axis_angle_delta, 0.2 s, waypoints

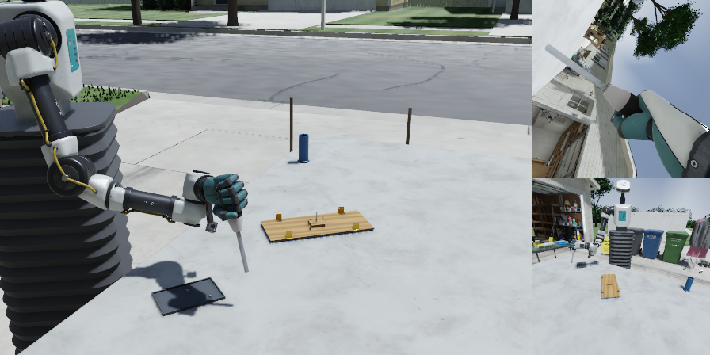R 459 -497 243, -24 -96 12, 96 -21 18, 0, tips 35 64 102, 20 38 67, 5 35 68, -9 32 63, -23 34 57. Base. Camera 464 -1502 692, 8 93 -35, 100 -9 -1

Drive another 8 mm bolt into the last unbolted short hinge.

position: -2.0 -0.3 -1.1; rotation: 0.76 0.41 -0.51 6.9; thumb: 0.0 0.1 -0.1; index: 0.1 0.9 -0.9; middle: 0.0 0.9 -0.7; ring: 0.0 1.0 -1.3; little: 0.0 0.9 -0.6
base: 0.0 0.0 0.0
